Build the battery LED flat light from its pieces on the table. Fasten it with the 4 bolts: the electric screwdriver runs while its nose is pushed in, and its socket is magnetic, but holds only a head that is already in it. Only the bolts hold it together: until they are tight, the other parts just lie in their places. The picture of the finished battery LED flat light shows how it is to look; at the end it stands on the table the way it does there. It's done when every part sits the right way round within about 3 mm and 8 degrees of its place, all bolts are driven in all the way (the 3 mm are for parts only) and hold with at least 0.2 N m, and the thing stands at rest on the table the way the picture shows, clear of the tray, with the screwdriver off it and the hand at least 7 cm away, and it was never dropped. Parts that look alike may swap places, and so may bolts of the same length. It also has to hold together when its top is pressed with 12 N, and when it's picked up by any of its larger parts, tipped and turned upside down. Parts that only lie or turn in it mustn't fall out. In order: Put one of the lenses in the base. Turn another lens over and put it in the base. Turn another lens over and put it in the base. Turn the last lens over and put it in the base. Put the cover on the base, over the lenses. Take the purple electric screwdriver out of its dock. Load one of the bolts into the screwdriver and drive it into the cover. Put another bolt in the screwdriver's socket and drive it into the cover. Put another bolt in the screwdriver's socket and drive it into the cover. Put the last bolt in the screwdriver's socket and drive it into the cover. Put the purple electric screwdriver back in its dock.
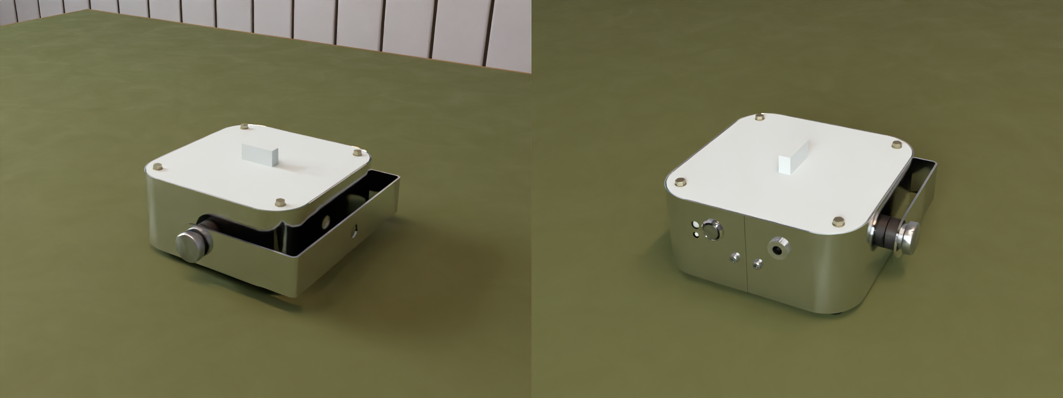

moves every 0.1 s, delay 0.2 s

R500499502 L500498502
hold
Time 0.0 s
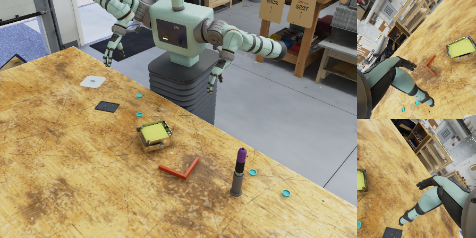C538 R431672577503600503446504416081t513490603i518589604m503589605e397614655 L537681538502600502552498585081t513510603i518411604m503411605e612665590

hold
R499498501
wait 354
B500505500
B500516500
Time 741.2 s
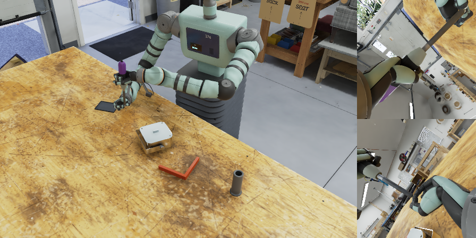C538 R439719557556473422418496443000t515533590i516543591m506536559e453730676 L428683552413506451550505413000t530445586i516470560m505471559e549684537

Ri500499500
L502497501
L502494501
L502492500
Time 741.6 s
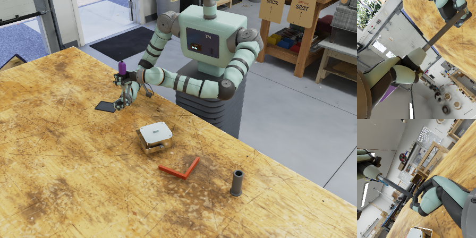C538 R439720557556472422418496443000t515533590i516543591m506536559e454730676 L428684552413506451550505413000t530445586i516470560m505471559e549684537

L502492500
L502493500
hold
hold
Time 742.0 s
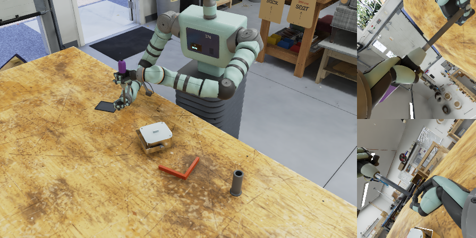C538 R439719557556472422418496443000t515533590i516544592m506536559e453729676 L428681552413506451550505413000t530445586i517470560m505471559e549683537

L502498501
hold
hold
L502496501t498493496
L503495501
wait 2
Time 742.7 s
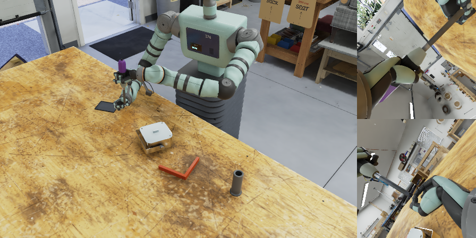C538 R439720557556473422418496443000t515533590i516544592m506536559e453729676 L428681552413506451550505413000t530445586i517470560m505471559e549683537

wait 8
Lt498493495
hold
hold
hold
hold
Lm501490490
hold
hold
hold
hold
Lm500491489
hold
hold
Lm499491489
hold
hold
hold
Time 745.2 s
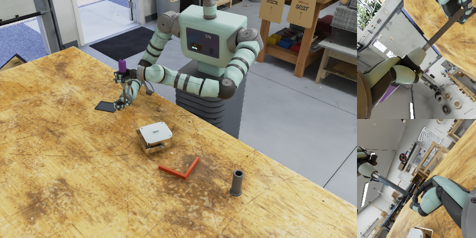C538 R439720557556473422418496443000t515533590i516544592m506536559e453729676 L428680552413506451550505413000t530445585i517470560m505471559e549682537

hold
hold
hold
hold
hold
hold
hold
hold
Lm501490490
hold
hold
hold
hold
Li501491484
Lm500491489
hold
Lm499491489
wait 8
Li502491484m501490490
hold
hold
hold
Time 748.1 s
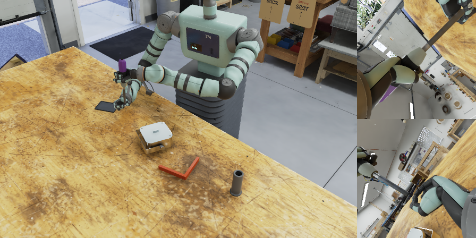C538 R439720557556473422418496443000t515533590i516544592m506536559e453729676 L428680552413506451550505413000t530445585i516470560m504471559e549682537

hold
hold
hold
hold
Lm499491489
hold
hold
hold
hold
hold
hold
hold
hold
Lm501491489
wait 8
Lm500490490
hold
hold
Lm499491489
hold
hold
hold
hold
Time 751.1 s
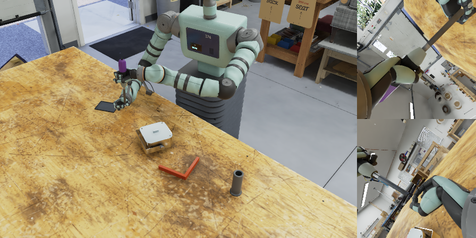C538 R439720557556473422418496443000t515533590i516544592m506536559e453729676 L428680552413506451550505413000t530445585i517470560m505471559e549682537

hold
hold
hold
hold
Lm501490490
hold
hold
hold
hold
Li501491484m500491489
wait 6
Lm499491489
hold
hold
Li502491484
hold
hold
hold
Lm501490490
hold
hold
hold
hold
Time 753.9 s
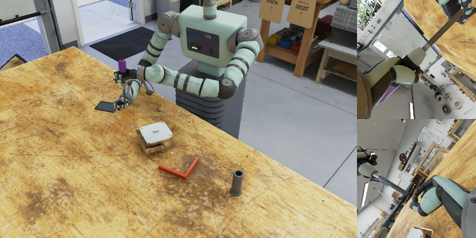C538 R439720557556473422418496443000t515533590i516544592m506536559e453729676 L428680552413506451550505413000t530445585i517470560m505471559e549682537

hold
Lm500491489
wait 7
L501496501m499491489
L501493501
L502487500
L503481500
R501500501501500500500 L506479498
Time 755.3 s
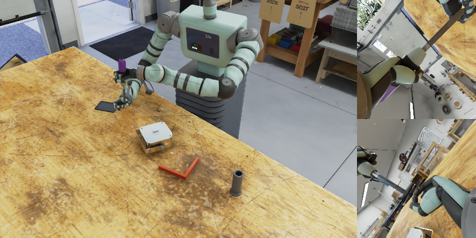C538 R439720557556473422418496443000t515533590i516544592m506536559e453729676 L428679552413506451550505413000t530445585i517470560m504471559e549682536

R501501502502500501500 L510478495
R501504503504500503500 L519483488
R500508505507501505500 L531489481m501490490
R500510506509501506500 L537493478
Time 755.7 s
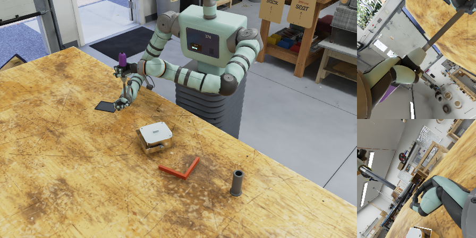C538 R439720558556474421418496443000t515533590i516544592m506536559e453729676 L430672550413506451550505413000t530445585i517470560m504471559e550676534

R500510507510501506500 L536494478
R500510507510502506500 L532494480
R499508507511502507500 L527495483
R498508507511501507500 L520497488
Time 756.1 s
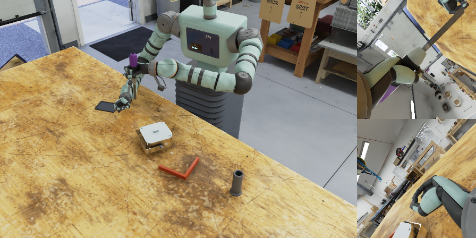C538 R438726560556489418418497443000t515533590i516543592m506536559e449727680 L444669541413506450550505413000t530445585i517470560m505471559e565670527

R497508507511501507500 L513497492m500491489
R498508506511502507500 L507497496
R498508505511502507500
R499508505511501507500
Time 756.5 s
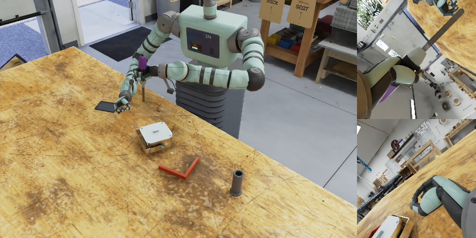C538 R437731562554508417416498445000t515533590i516543592m506536559e444722685 L452668535413505451550505413000t530445585i517470560m505471559e574664525

R499507505511501507500e482484500
R499506505510501507500
R499508506510502507500
R499508506511502507500t500501500 Lm499491489
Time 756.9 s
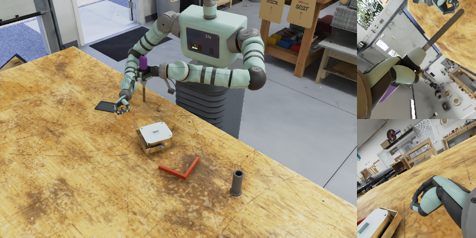C538 R436736564551527418415499447000t515533590i516543592m506536559e437716686 L453667534413506451550505413000t530445585i517470560m505471559e575663525

R499508506511501506500i500499499e484484495
R499508505511501506500
R498508504511502507500
R499508504511502507500
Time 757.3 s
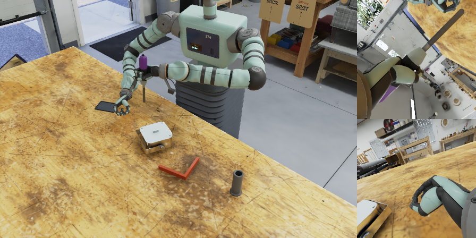C538 R435741567545544423414499449000t515533590i516543592m506536559e432711686 L453667534413506451550505413000t530445585i517470560m504471559e575663525

R499508505511501507500
R499509505511501507500
R499511505511502507500 Lm500490490
R499511505511501507500 Li501491484
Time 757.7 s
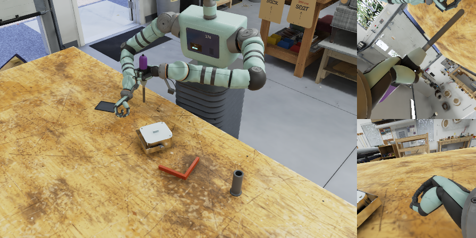C538 R434747569538561430413499451000t515533590i516543591m506536559e428707683 L452667534413506451550505413000t530445585i517470560m504471559e575663524

R499510506510501506500e496495491
R498507505507501504500 Lm501491489
R499504503505501503500
R501501502
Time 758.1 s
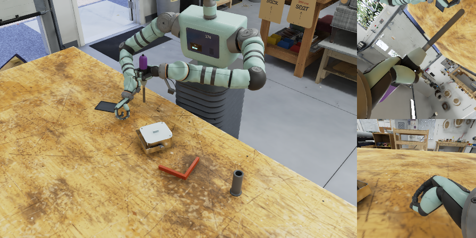C538 R433753571530575441412498453000t515534590i516543591m506536559e427706680 L452667534413506451550505413000t530445585i516470560m504471559e575663525

R501499501
hold
Li502491484
hold
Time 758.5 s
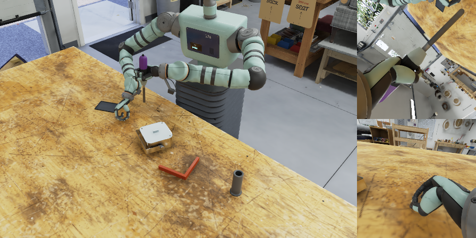C538 R432755572528578444412498453000t515534590i516543591m506536559e427705679 L452667534413506451550505413000t530445585i516470560m505471559e575663525

hold
Lt498494496
hold
hold
Lm499491489
hold
hold
hold
hold
hold
hold
Lm500490490
hold
hold
Lm501491489
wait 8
Lm499491490
hold
hold
hold
hold
hold
hold
hold
Li501491484
Lm501491489
hold
hold
hold
R501499500
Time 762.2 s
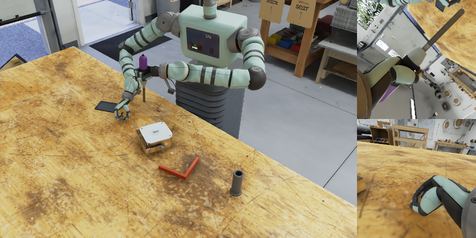C538 R432755572528578444412498453000t515534590i516543591m506536559e427705679 L453667534413506451550505413000t530445585i516470560m505471559e575663525

R501501500 Lt499493496
R502503500t500502499
R502504500 Li502491484
R501504501i500499500
R501502501 Lm500490490
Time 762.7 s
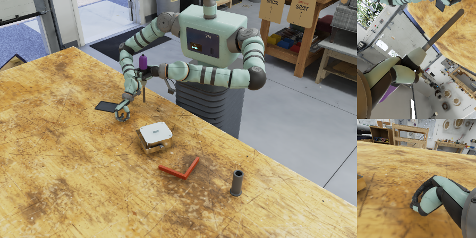C538 R432756572528578444412498453000t515534590i516543591m506536559e427706679 L452667534413506451550505413000t531445585i516470560m505471559e575663525

R501500501
hold
Rt500501500 Lm499491489
Rt500501500i500499500
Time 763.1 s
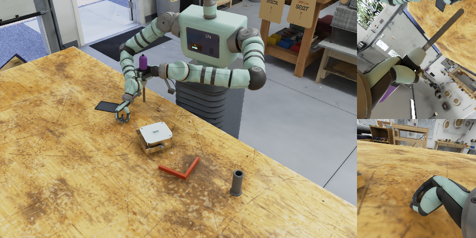C538 R432758572528578444412498453000t514534590i516544592m506536559e428707679 L453667534413506451550505413000t531445586i517470560m505471559e575663525

Rt500499500i500501500
Rt500498500i500502500
Rt500497500i500503500 Lt498493496
Rt500493500i499508500m500500501
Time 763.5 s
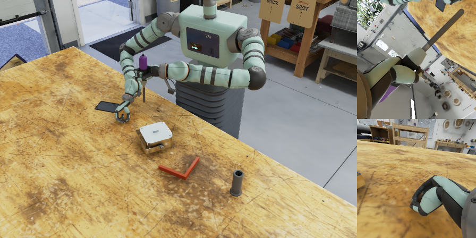C538 R432758572528578444412498453000t514534590i516544592m506536559e428707679 L453667534413506451550505413000t531445586i517470560m504471559e575663525

Rt500495500m500500502
Rm500500503
Li501491484
Lt497493496
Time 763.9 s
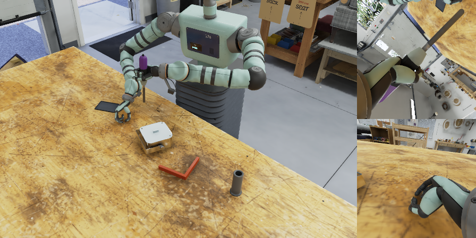C538 R432758572528578444412498453003t514528590i515551592m506536560e428707679 L453667534413506451550505413000t531445586i517470560m504471559e575663525

Lm500490490
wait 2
R502496501 Lt498493495m501491489
R502493501
R501492501
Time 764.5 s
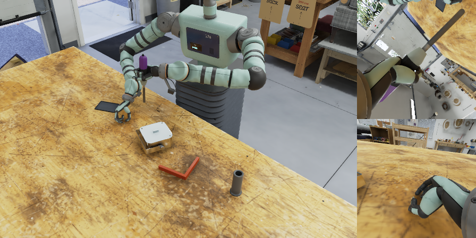C538 R432757572528578444412498453004t514527590i515552592m506536562e428707679 L452667534413506451550505413000t530445586i516470560m504471559e575663525

R500489502503499502500 Li502491484
R498481505511497506500
R496477508517495509500
R496479509518494510500e483473484
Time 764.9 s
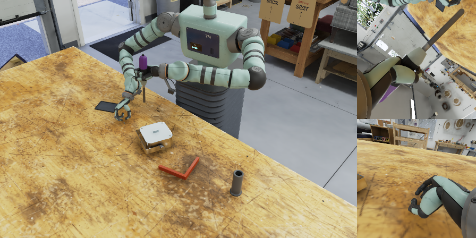C538 R432754573526581447412498452004t514527590i515552592m506536562e427705679 L453667534413506451550505413000t530445586i516470560m505471559e575663525

R498488508515496508500
R500502504508498504500
R501511501
Lm500491489
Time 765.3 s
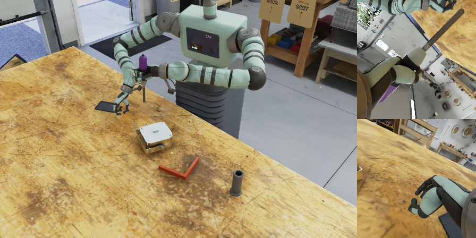C538 R430748577519593469416499446004t514527590i515552592m506536562e420696674 L452667534413506451550505413000t530445586i517470560m505471559e575663525

hold
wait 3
Lt498494496m499490490
hold
hold
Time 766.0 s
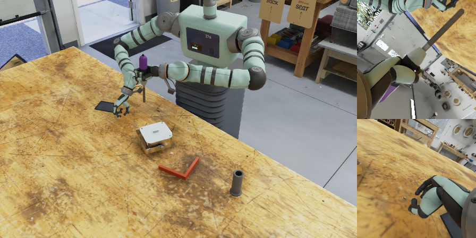C538 R430752577519593470416499446004t514527590i515552592m506536562e421697674 L453667534413506451550505413000t530445585i516470560m504471559e575663525

hold
Lm500491489
hold
hold
hold
hold
hold
hold
Lm501491489
hold
Lt499494496
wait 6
Lm499490490
hold
hold
hold
hold
Lm500491489
hold
hold
Li501491484
Lt498493496
hold
hold
hold
Lt497493496m501491489
hold
hold
hold
hold
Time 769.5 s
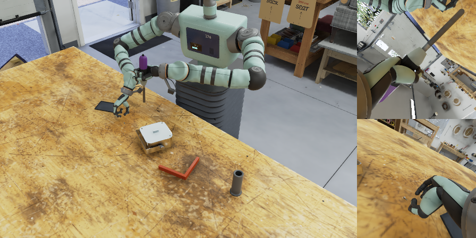C538 R430752577519593470416499446004t514527590i515552592m506536562e421697674 L453667534413506451550505413000t530445586i516470560m505471559e575663525

Li502491484
hold
hold
Lm500490490
Lt498493496
hold
hold
Lm499491489
hold
hold
hold
Lt499493495
hold
hold
hold
Lm501491489
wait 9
Lm499490490
hold
hold
Lt498493496
hold
